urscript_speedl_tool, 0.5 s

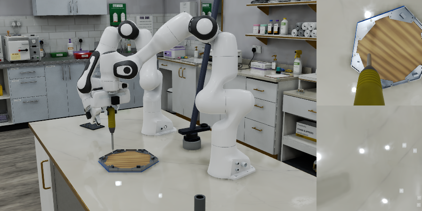R -371 619 2183, 41 77 -49, 32 -62 -72, 9. L -232 440 1733, -1 100 1, 78 0 63, 34. Camera 707, 0 23 97, 100 2 0

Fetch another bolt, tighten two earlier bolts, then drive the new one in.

speedl(in_tool([0.064, -0.186, -0.097, 0.69, 0.11, -1.31]), a=5) # right
rq_move(224) # right
speedl(in_tool([-0.145, -0.053, 0.058, 0.00, 0.00, 0.00]), a=5) # left
rq_move(169) # left
